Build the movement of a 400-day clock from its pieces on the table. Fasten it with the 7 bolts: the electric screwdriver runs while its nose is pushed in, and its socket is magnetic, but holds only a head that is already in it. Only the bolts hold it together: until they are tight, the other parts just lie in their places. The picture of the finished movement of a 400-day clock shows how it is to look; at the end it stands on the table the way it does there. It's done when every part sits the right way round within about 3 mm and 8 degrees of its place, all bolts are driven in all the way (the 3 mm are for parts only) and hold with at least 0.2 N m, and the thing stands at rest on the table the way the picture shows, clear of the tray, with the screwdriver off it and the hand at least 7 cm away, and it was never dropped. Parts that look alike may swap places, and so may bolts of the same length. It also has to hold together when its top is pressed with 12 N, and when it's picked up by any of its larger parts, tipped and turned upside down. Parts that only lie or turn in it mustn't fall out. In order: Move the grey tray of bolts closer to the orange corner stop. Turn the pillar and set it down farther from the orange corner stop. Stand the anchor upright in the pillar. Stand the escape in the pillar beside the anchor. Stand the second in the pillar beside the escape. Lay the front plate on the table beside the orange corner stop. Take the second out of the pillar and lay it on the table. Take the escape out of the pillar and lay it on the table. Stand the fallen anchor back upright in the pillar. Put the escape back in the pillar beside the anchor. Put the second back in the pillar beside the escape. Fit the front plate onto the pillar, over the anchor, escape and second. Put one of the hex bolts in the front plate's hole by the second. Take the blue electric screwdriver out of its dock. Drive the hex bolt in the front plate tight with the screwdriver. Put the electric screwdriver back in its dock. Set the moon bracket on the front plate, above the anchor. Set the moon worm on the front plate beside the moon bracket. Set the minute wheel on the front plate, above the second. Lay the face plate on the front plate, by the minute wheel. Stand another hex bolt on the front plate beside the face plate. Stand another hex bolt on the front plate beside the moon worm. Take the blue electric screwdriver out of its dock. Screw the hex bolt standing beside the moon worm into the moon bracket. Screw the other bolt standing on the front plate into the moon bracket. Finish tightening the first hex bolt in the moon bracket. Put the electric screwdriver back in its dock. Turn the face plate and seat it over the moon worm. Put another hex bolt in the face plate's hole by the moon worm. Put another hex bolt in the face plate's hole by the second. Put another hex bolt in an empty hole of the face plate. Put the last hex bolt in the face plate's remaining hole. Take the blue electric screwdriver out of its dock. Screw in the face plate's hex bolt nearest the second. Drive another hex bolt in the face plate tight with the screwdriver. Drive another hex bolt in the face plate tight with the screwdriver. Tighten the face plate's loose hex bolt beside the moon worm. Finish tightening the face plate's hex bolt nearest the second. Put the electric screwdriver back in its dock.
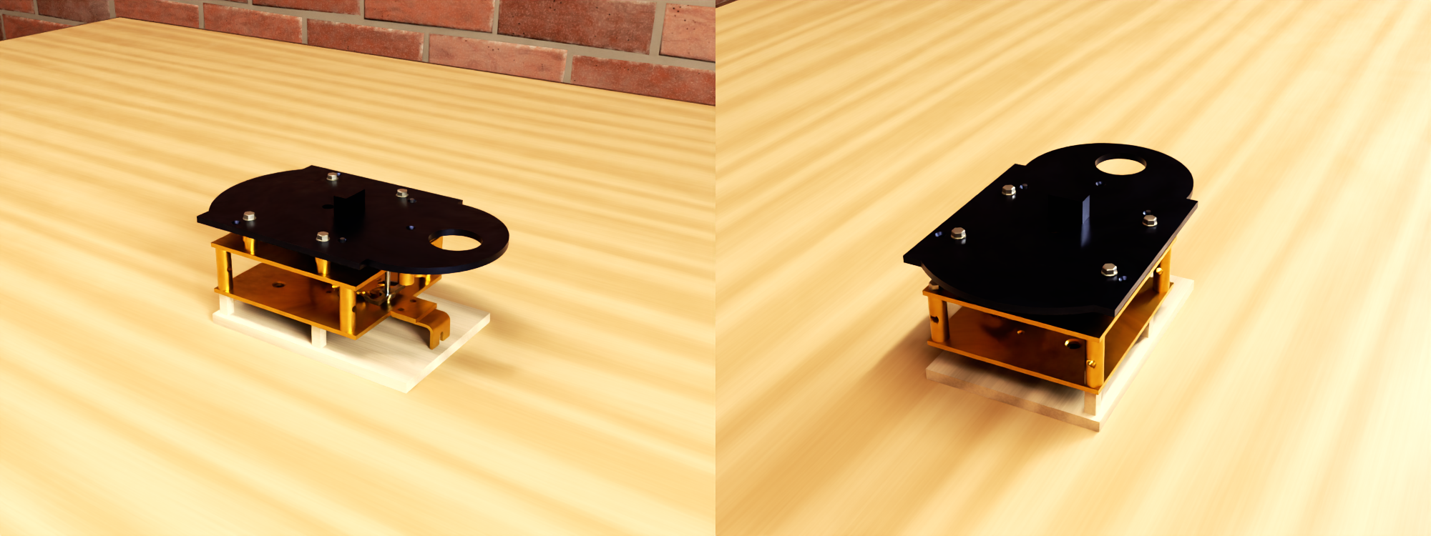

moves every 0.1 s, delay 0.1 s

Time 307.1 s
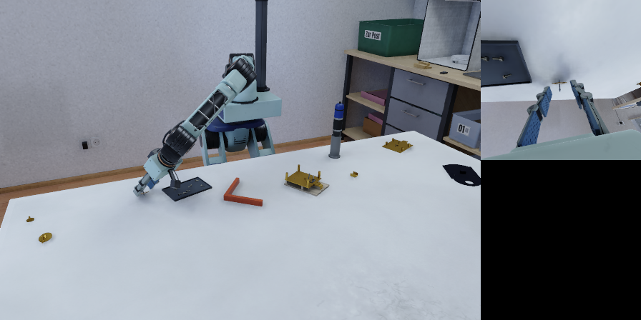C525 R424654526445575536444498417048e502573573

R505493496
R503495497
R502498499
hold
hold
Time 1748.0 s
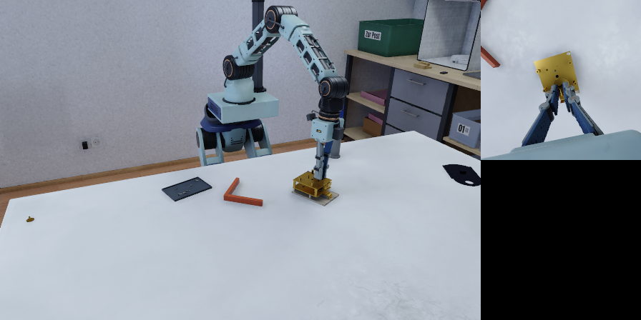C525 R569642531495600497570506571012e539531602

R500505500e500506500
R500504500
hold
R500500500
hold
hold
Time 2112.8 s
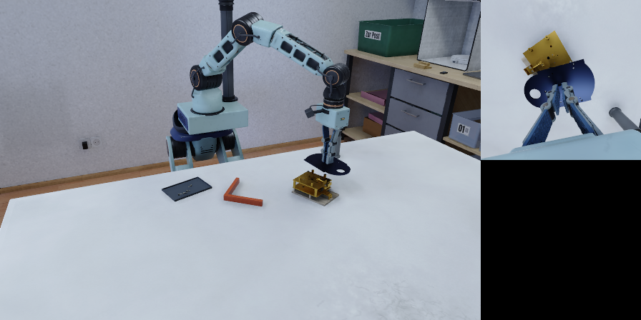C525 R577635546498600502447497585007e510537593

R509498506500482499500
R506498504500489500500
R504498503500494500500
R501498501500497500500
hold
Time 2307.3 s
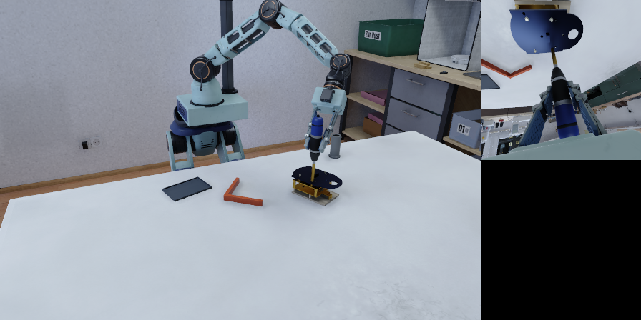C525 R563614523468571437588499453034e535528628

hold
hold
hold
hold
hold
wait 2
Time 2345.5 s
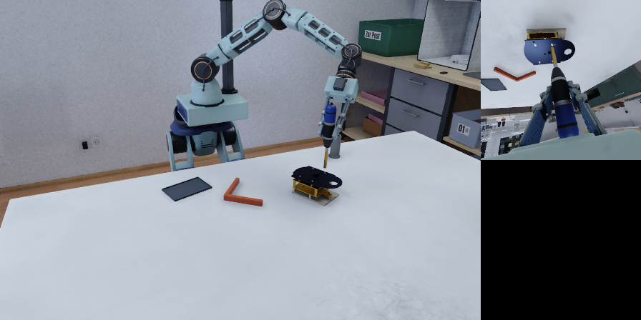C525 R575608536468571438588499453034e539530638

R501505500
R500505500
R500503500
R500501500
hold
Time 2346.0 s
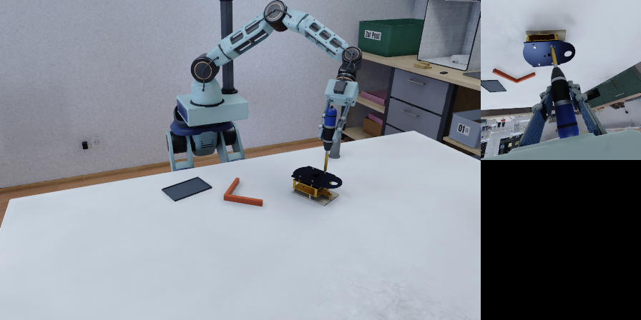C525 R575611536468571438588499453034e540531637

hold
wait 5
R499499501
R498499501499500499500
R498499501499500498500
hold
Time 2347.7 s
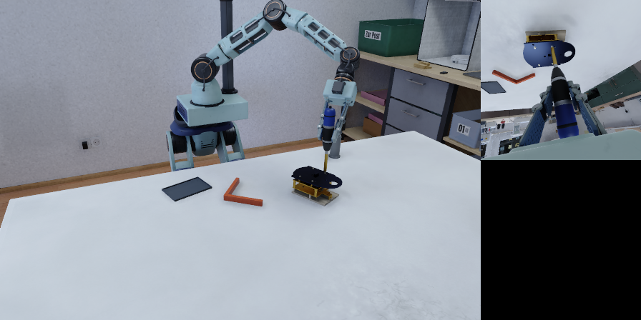C525 R575611536469572437588497453034e539530638

hold
R500499500
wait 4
R500499499501500500500
R500499498502500501500
R500499498502500501500
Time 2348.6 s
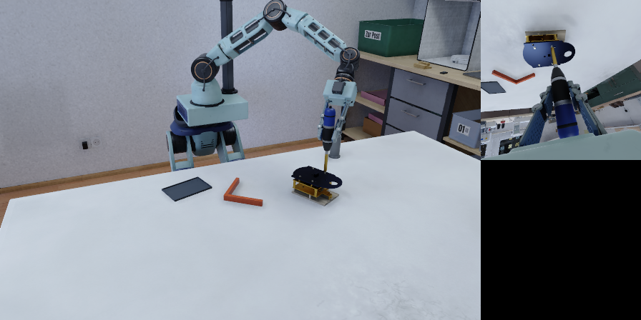C525 R575611537469571437588497453034e539530638

R501499499501500500500
hold
hold
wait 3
R500500501
R500502500
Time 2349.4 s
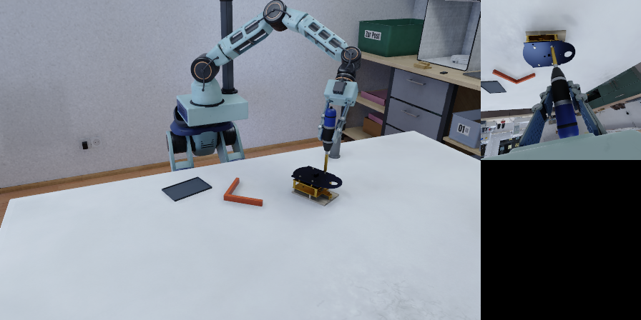C525 R575611536469572439588499453034e539531637

R500502500
hold
hold
hold
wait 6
R499500499
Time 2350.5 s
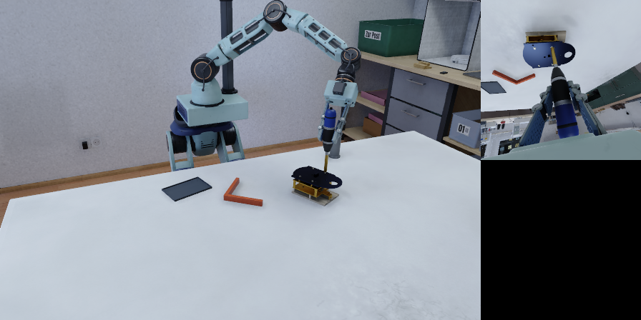C525 R575612536469572439588498453034e539531637

hold
R499500499
hold
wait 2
R500500501
hold
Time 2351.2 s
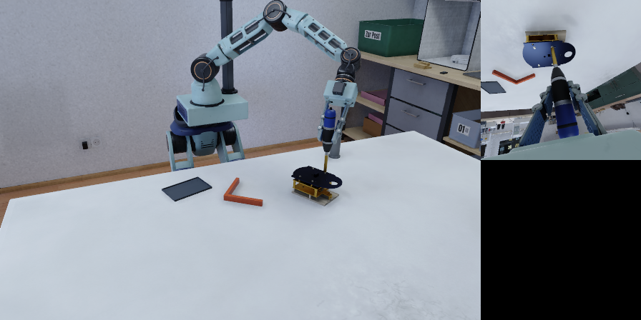C525 R575612535469572439588498453034e539531636

R501500501
R501500501
R501500502
R501500502
hold
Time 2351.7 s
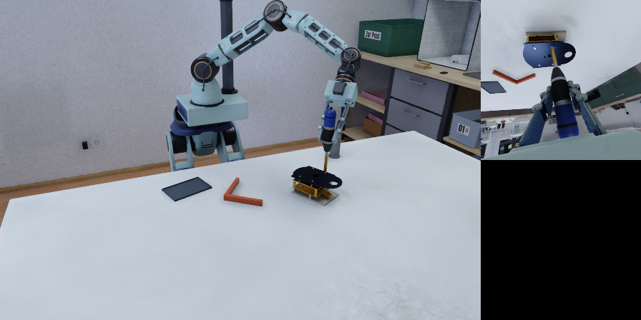C525 R575612536469572438588498453034e539531637

R501500501
hold
R500500500
R499500499
hold
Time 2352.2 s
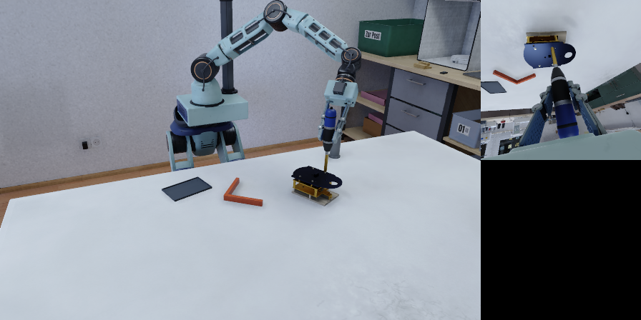C525 R575612536469572438588499453034e539531637

R499500499
hold
hold
hold
hold
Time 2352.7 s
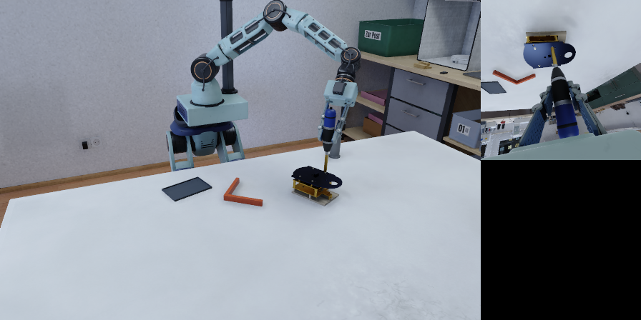C525 R575612536469572439588498453034e539531637

hold
hold
R500500499
hold
R501499499
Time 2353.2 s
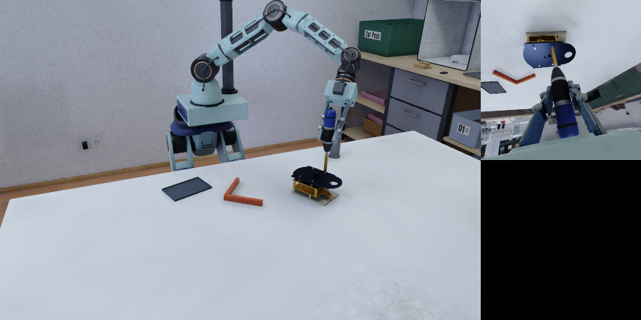C525 R575612536469573439588498453034e539531637

hold
R501500499
hold
hold
hold
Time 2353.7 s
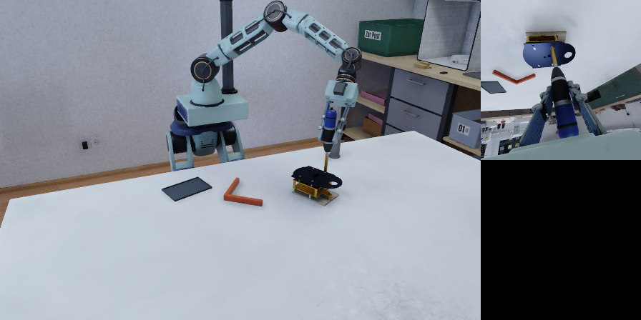C525 R575612536468573439588499453034e539531636

R500500501
R499500501
hold
R499500500
R499500501
R498500501
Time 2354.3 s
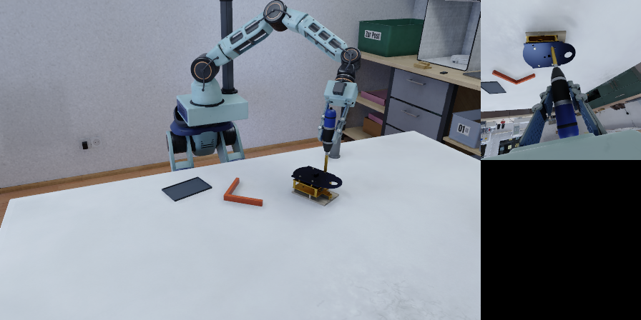C525 R575612536469572438588498453034e539531637

hold
R498500501
hold
R499500500
R500500500
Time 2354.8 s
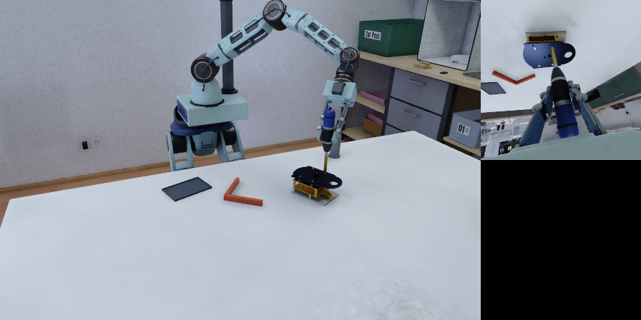C525 R575612536469572438588497453034e539530637

R501500499
hold
hold
hold
hold
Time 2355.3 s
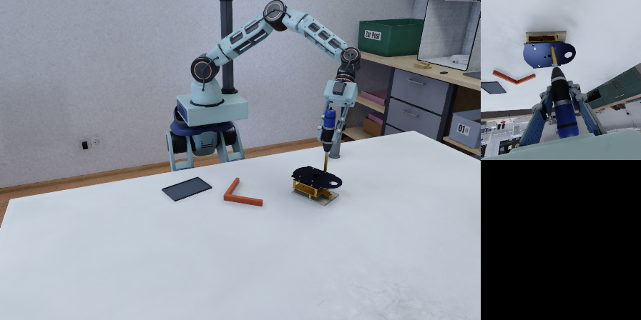C525 R575612536469573439588498453034e539531637

hold
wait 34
R500499500
R500497500
R500493500
R500489500
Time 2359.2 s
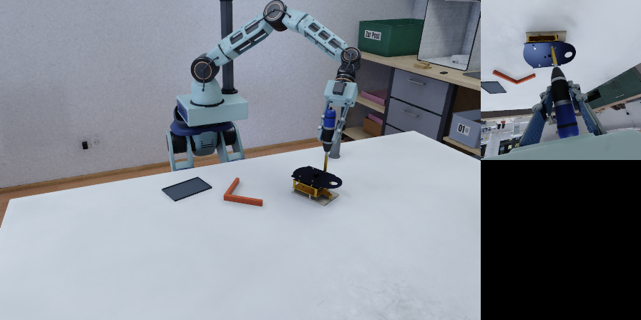C525 R575611536468572439588499453034e539531637

R500489500
R500492500
R500495500
hold
hold
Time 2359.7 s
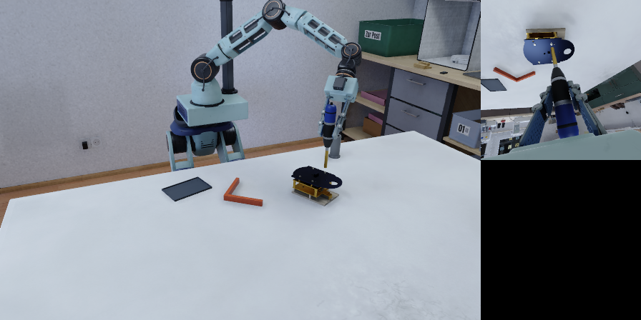C525 R575608536469572439588499453034e538529637

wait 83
R500500501
R500502501
R500505501
R500506501
R500505501
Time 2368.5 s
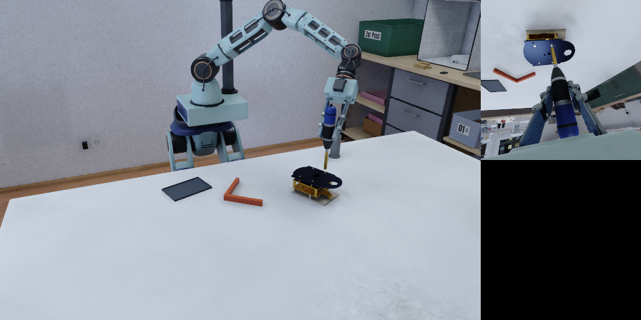C525 R575609536469572439588499453034e538530637

R500503501
hold
hold
R500499500
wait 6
R499499501499500499500
hold
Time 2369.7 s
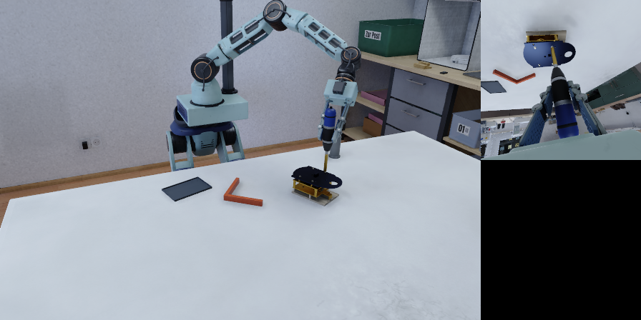C525 R575611536469572439588499453034e539530637

hold
R500499501
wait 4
R500500500
R500501500
R500501500
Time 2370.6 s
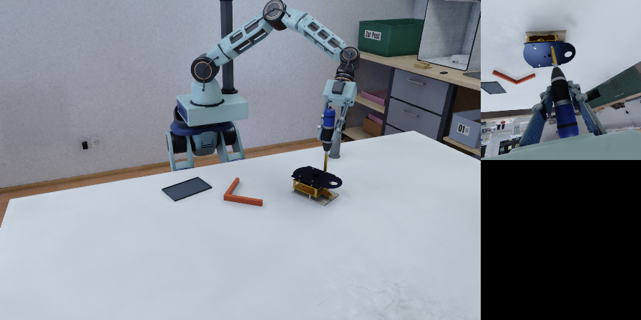C525 R575611536469572438588497453034e539530638

R500500501
hold
hold
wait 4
R500500501500500500500
hold
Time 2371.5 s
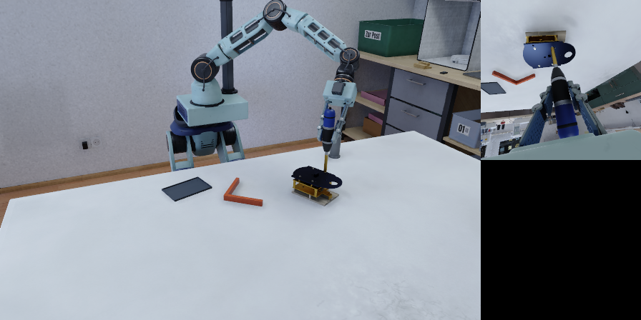C525 R575612536469572438588497453034e539530638

R500501500
hold
hold
hold
hold
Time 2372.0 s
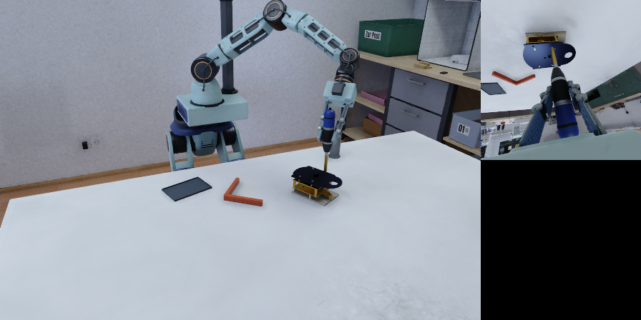C525 R575612536469572438588497453034e539530638

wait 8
R500500501
R500502501
R500505500
hold
R500504500
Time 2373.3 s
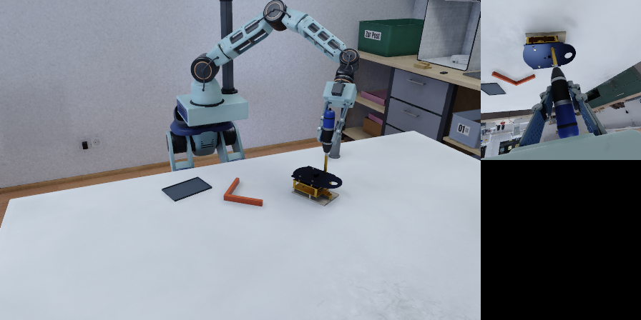C525 R575613536470572438588497453034e539530638

R500504500
R500505500
hold
hold
hold
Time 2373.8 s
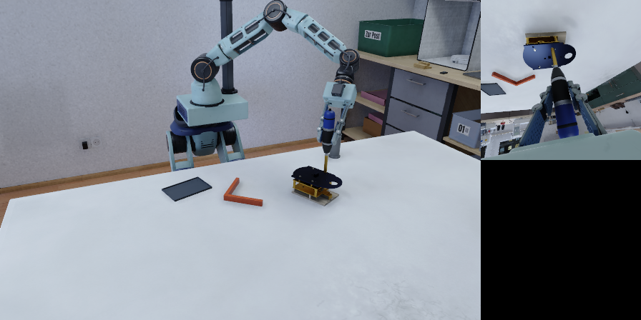C525 R575613536470572438588497453034e539531638

R499505500
hold
hold
hold
hold
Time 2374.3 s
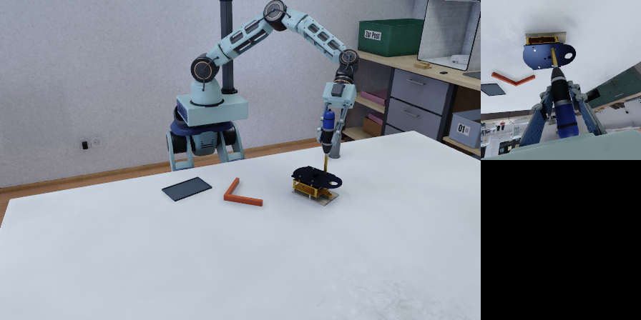C525 R575613536470572438588497453034e539531638

hold
hold
hold
R500504500
hold
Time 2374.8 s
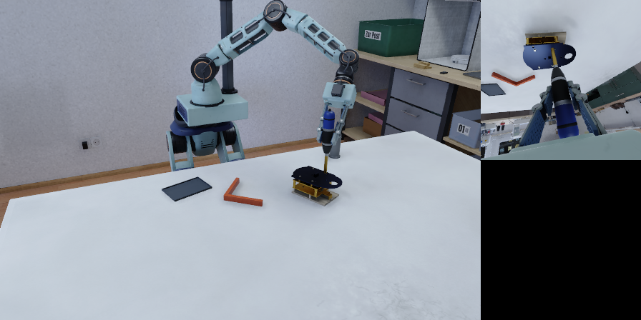C525 R575613536470572438588497453034e539531638

R500506500
R500507500
hold
R499506500
R499507500
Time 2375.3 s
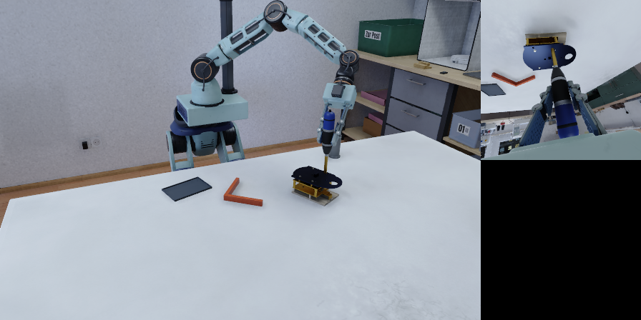C525 R575614536470572438588497453034e540531638

hold
R500508500
hold
hold
hold
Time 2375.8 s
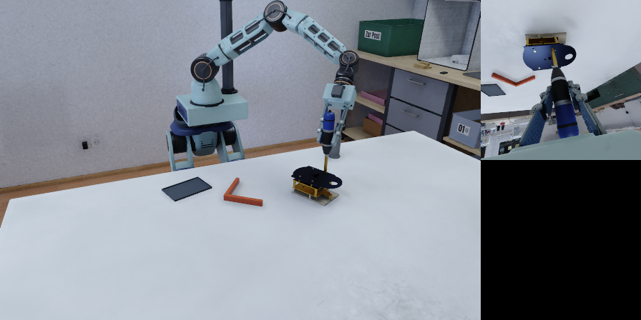C525 R575614536470572438588497453034e540531638

hold
R499508500
hold
hold
hold
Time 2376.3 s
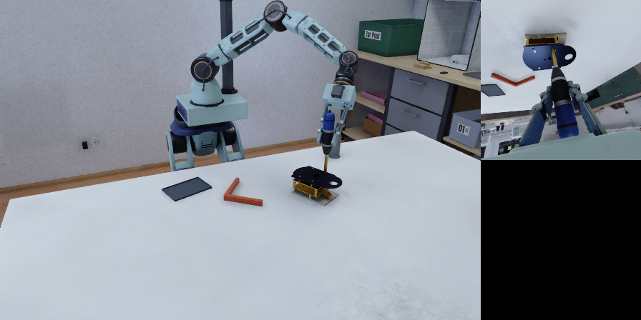C525 R575614536470572437589497454034e540531638

R499508500
hold
hold
R499509500
hold
R499508500
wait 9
R500504500
R499500500
R499497500
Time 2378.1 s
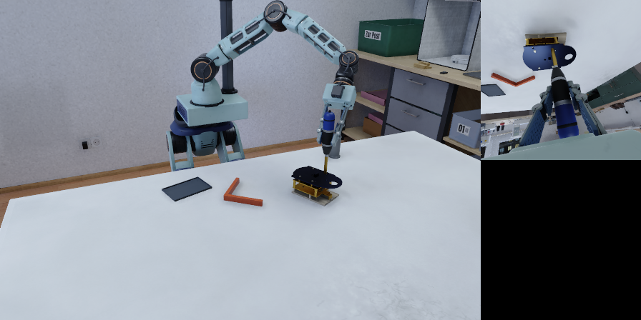C525 R575614536470572437588497453034e540531638

R499496500
R500494500
R499490500
R499487500
R500491501
